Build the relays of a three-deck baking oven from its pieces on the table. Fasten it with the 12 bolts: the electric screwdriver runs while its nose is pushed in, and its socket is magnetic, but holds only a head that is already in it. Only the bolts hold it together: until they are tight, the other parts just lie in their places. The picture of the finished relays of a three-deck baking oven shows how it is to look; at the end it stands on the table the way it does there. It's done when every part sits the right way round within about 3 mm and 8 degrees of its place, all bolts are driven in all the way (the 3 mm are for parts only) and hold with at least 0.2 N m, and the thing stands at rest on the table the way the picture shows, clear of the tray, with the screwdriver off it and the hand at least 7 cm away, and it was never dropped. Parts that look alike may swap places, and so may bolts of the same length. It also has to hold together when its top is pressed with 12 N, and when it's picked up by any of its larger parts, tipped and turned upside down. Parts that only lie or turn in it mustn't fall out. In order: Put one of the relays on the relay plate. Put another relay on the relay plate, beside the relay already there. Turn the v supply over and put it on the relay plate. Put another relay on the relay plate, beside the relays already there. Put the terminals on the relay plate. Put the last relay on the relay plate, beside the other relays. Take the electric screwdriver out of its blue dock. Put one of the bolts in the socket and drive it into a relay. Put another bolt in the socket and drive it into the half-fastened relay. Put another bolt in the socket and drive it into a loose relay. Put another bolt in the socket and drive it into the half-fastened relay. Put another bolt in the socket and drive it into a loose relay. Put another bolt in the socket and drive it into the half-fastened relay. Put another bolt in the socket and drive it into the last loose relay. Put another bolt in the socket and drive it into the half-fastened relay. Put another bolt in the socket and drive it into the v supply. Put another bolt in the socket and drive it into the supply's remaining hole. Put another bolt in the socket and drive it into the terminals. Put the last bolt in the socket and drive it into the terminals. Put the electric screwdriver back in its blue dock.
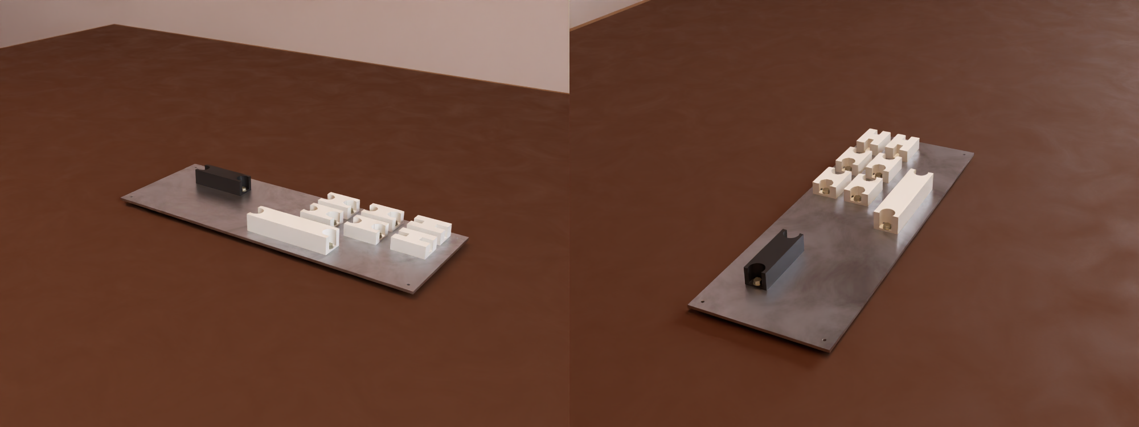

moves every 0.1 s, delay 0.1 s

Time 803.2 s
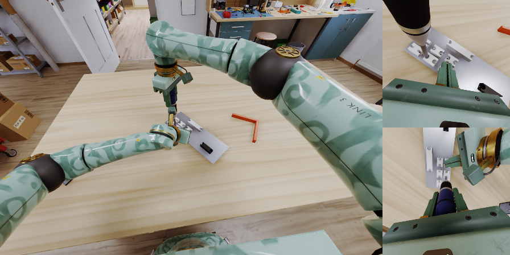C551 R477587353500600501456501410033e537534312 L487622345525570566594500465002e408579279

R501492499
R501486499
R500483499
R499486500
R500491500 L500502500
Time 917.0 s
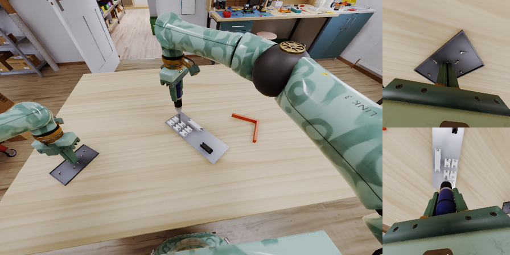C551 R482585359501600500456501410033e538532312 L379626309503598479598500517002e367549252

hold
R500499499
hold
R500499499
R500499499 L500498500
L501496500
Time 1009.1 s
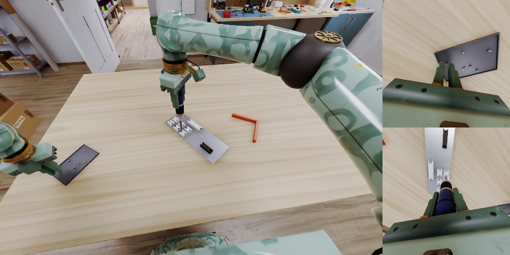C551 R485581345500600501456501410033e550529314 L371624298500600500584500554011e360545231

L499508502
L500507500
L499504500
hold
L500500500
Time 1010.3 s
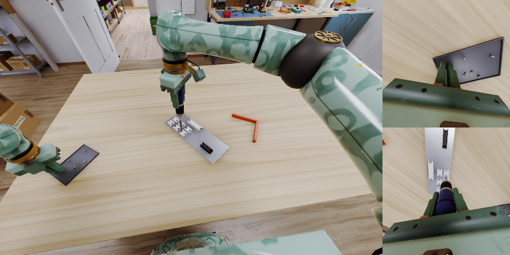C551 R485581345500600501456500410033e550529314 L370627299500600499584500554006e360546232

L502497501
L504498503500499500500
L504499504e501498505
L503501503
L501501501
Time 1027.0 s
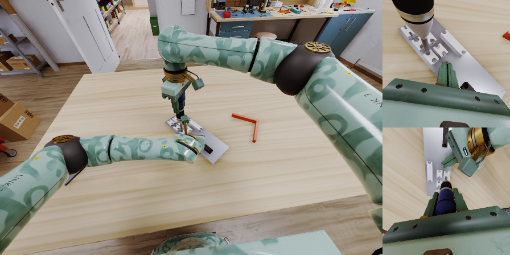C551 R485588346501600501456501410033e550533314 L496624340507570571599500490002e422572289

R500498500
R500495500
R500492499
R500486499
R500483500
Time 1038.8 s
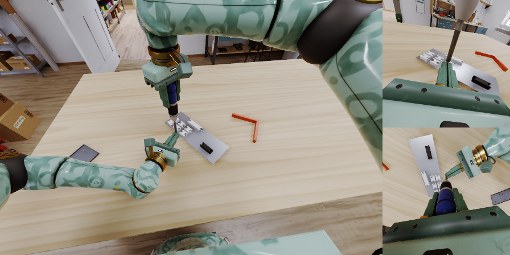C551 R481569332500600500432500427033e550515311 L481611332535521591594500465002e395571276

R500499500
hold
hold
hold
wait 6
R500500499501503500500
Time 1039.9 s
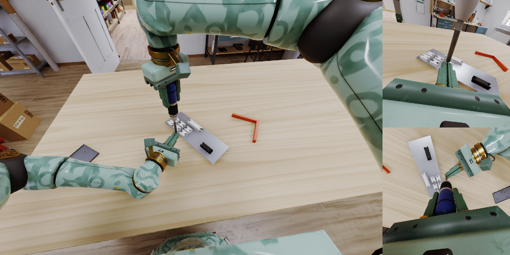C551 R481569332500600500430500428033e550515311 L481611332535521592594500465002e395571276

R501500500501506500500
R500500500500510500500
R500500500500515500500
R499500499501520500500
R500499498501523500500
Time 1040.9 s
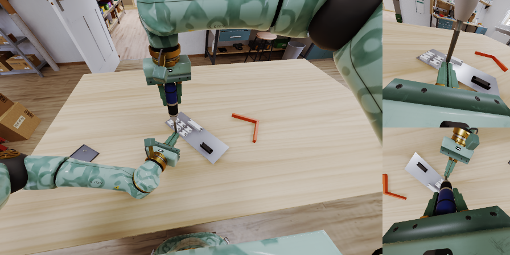C551 R481569332500600500401500486033e549508309 L481611332535521591594500465002e395571276

R500499499501526500500
R501499499501526500500
R501499500500525500500
R501499499500523499500
R500500499501522499500
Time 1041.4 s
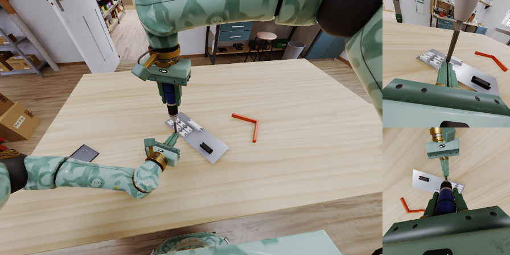C551 R481569332499600500406500533033e548503306 L481611332535521592594500465002e395571276

R500500499501517499500
R500500500500511500500
R501500500500505500500
hold
hold
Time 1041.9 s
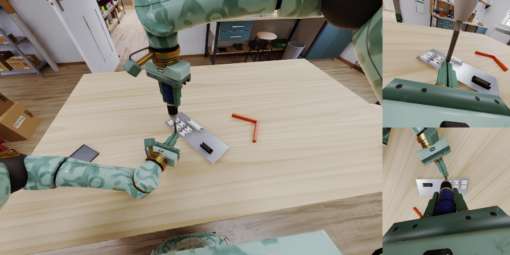C551 R481569332499600500415500553033e547501305 L481611332535521591594500465002e395571276

R500500499
hold
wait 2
R501499499
R501497499
R500496499
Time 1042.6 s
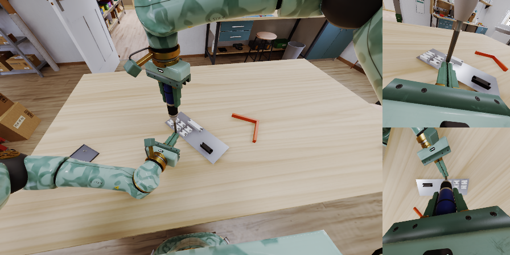C551 R481569332499600500415499553033e547501305 L481611332535521591594500465002e395571276

hold
hold
hold
hold
hold
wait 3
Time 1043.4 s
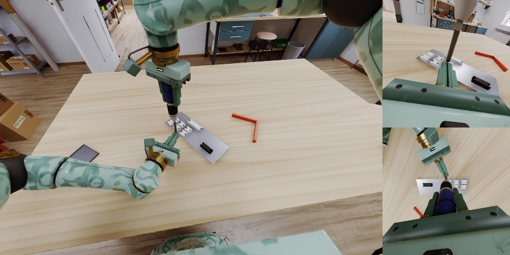C551 R481569332500600500415500553033e547501305 L481611332535520592594500465002e395571276

hold
R501497499
R501496500500496500500
R500495500500487500500
R499496500500478500500
R499497500500469500500
R499497501500463500500
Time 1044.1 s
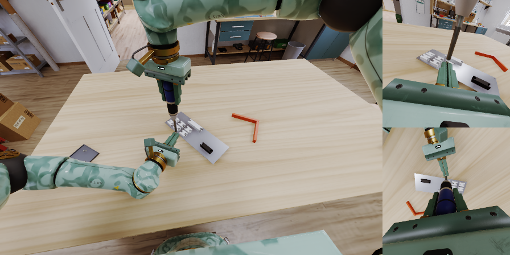C551 R481568332500600500405500532033e548502306 L481611332535520592594500465002e395571276

R499497501500460500500
R499497501500460500500
R499497502500460500500
R500498502500460500500
R500498501500460500500 L500500500
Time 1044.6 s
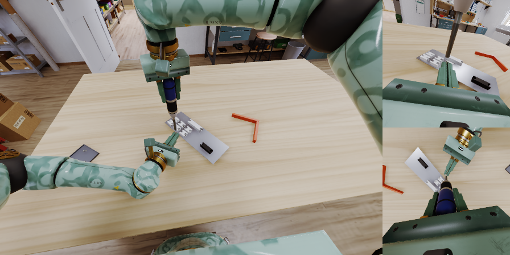C551 R480567334501600500412501452033e549512310 L481611332535520592594500465002e395571276

R500498501500460500500
R499497501500464500500
R499497501500470500500
R499498500500481500500
R500498500500490500500
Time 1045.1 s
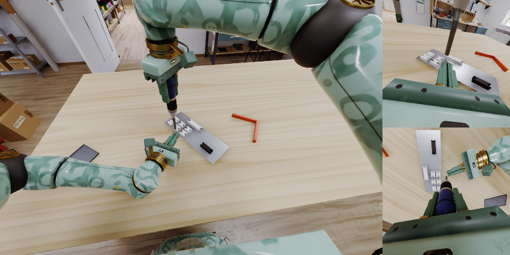C551 R480566335501600500453500412033e548517312 L481611332535520592594500465002e395571276

R500498499
hold
hold
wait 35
R501499499
R501500497
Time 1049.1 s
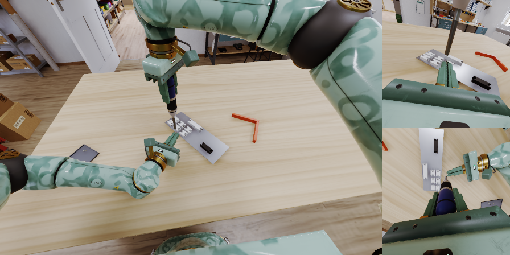C551 R480566334501600500456500410033e548518312 L481611332535520592594500465002e395571276

R502501495
R503502494
R502503495
R501503497 L500499499
R501501498
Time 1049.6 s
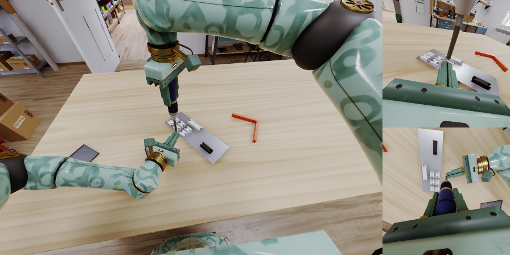C551 R481568333501600500456500410033e550519312 L481611332535520592594500465002e395571276

R501500498
R500500498
R500500499500501501500
R499500500500504500500
R500500500501509500500
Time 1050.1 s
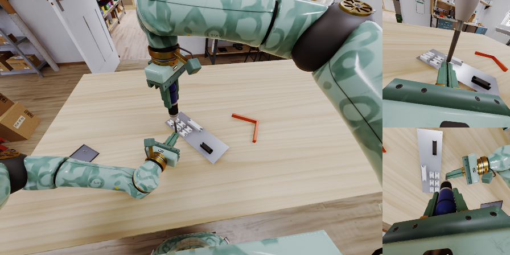C551 R481569332500600500455500411033e550519312 L480611332535521592594500465002e395571276

R500499499501515500500
R500499499500520500500
R500499499500524500500
R500500499500525500500
R500499499500525500500
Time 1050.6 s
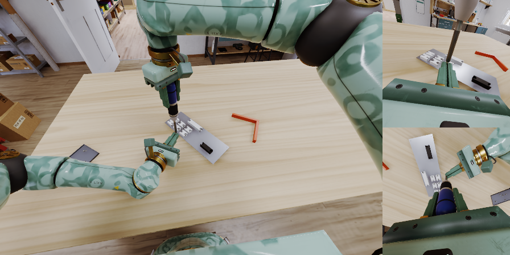C551 R481569332500600500427501431033e550515311 L480611332535521592594500465002e395571276

R500499500500525500500
R500499500501526500500
R500500499501526500500
R500500499500525500500
R500499499500524500500
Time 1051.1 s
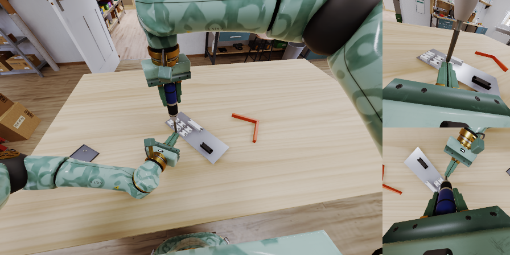C551 R481569332500600500404500473033e549510309 L480611332535521591594500465001e395571276

R500499500500524500500
R501499499500521500500
R501499499501516500500
R500499499501511500500
hold
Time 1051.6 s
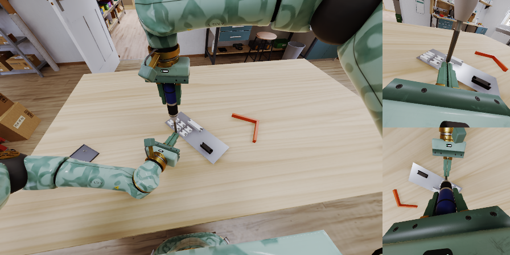C551 R481569332500600500400500508033e549506308 L481611332535521592594500465001e395571276

hold
hold
hold
hold
hold
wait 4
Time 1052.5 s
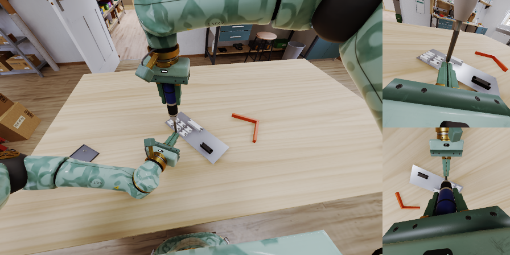C551 R481569332500600501401500512033e548506308 L481611332535521592594500465001e395571276

R501499499500499500500
R500499500500497500500
R500499500500493500500
R499499500500488500500
R499500499500483500500
R500500498500479500500
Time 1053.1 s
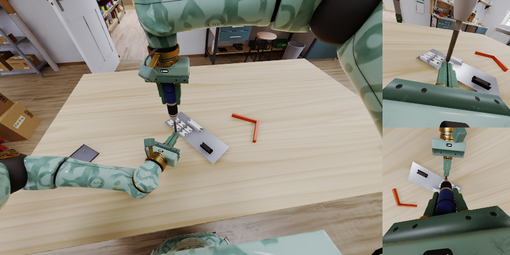C551 R481569333500600500400500498033e549508309 L480611332535521592594500465001e395571276

R501500498500476500500
R502500499500474500500
R502500500500474500500
R500499500500475500500
R499499499500475500500
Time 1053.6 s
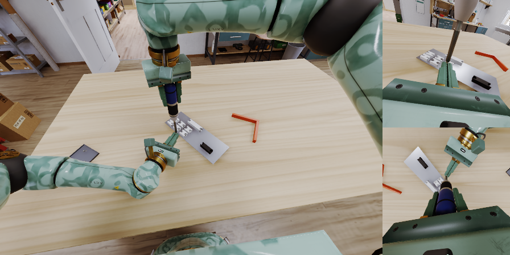C551 R481569332500600501411500454033e550513310 L480611332535521591594500465001e395571276

R499499499500474500500
R500499499500474500500
R501499499500475500500
R501500499500475500500
R500500499500477500500
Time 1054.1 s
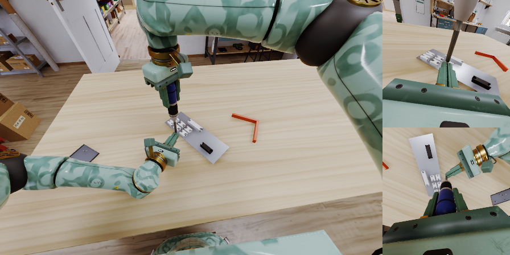C551 R481569332500600500442500418033e551518312 L481611332535521592594500465002e395571276

R500500499500480500500
R500500498500486500500
R500500498500491500500
hold
hold
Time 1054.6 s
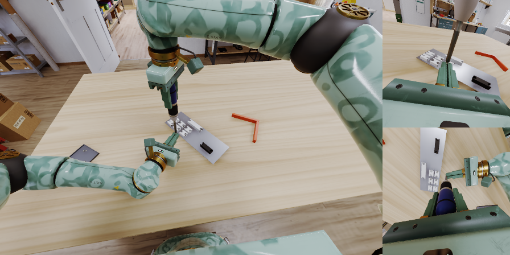C551 R481569332500600500467500406033e551520312 L480611332535521592594500465002e395571276

hold
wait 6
R500498499
R500497499
R501496498
hold
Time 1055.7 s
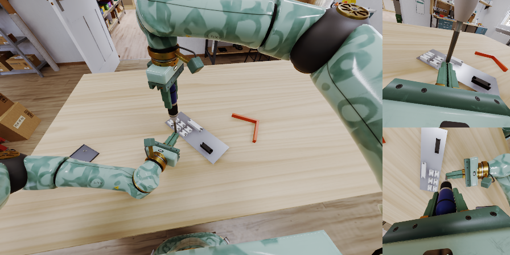C551 R481569332500600501467501406033e550520312 L481611332535520592594500465002e395571276

R500498499
hold
hold
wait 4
R500498500
R500497500500501500500
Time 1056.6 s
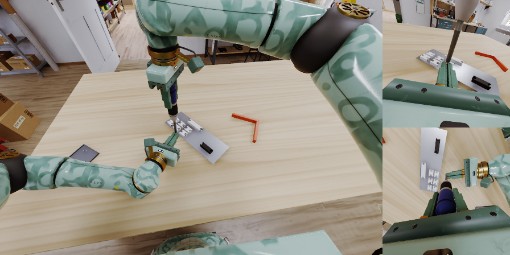C551 R481569332500600500467500406033e551520312 L480611332535520592594500465002e395571276

R500495502500503500500
R499493504500506500500
R498493505500508500500
R498495504501507500500
R498496503501504500500
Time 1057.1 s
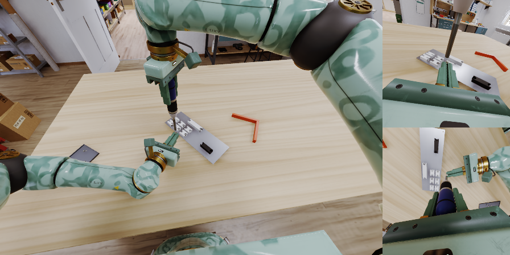C551 R480567334500600500458500409033e549518312 L480611332535520592594500465002e395571276

R499497501500502500500
hold
hold
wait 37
R501499498
R502501495
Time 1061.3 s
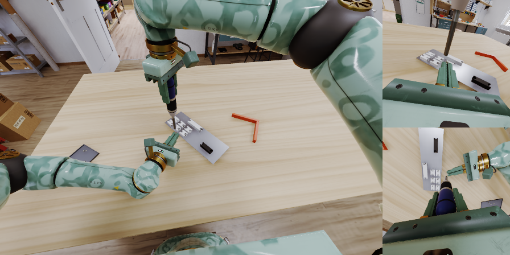C551 R480567335500600500456501410033e549518312 L480611332535520592594500465002e395571276

R502502493
R502503494
R501503496
R500502498
R500500499
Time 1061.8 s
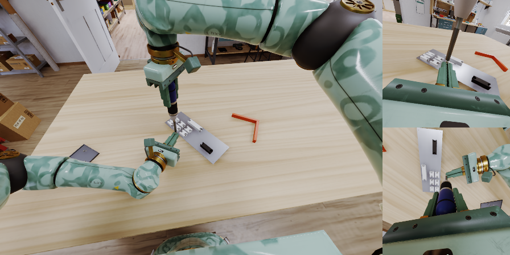C551 R480569332500600500456500410033e550518312 L480611332535520592594500465002e395571276

R500500499
hold
R501500499500503500500
R501500498500506500500
R501500499500512500500
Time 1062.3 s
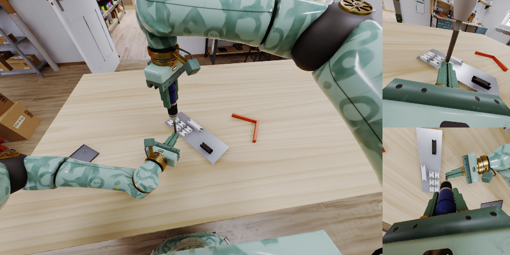C551 R480569332500600500453500412033e550518312 L480611332535521591594500465002e395571276

R500499500500518500500
R500499500500522500500
R500499499501524500500
R500498499501525500500
R500498500500526500500
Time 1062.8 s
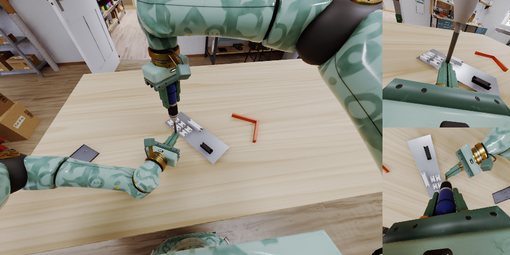C551 R481570332500600500424500435033e550514311 L480611332535520592594500465002e395571276

R500498500500526500500
R500498499501525500500
R500498498501525500500
R500498499501525500500
R500498500501524500500
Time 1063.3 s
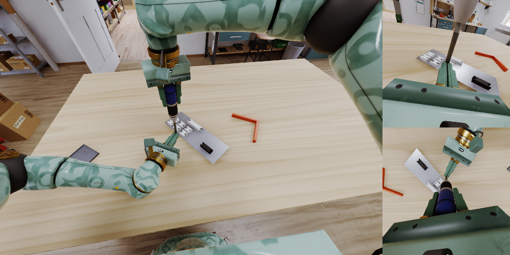C551 R481570332500600500403500477033e549509309 L481611332535520592594500465002e395571276

R501498500500523500500
R501498500501519500500
R501499499501514500500
R500498499501507500500
R500497500
